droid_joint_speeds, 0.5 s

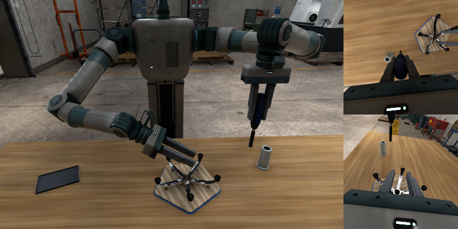R joints 54 29 -70 98 -94 35 -32, 620 94 125, 16 88 -44, 99 -17 3, 40. L joints 89 52 -75 106 -87 103 -126, 584 312 268, 1 -1 -100, 0 -100 1, 31. Torso joints 693. Camera 1173 22 586, -89 1 -46, 2 100 -1

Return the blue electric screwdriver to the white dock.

[0.27, 0.36, -0.15, 0.39, -0.12, 0.54, 0.30, 0.69, -0.14, 0.36, 0.01, 0.14, -0.06, -0.10, -0.24, 0.88, 0.011]
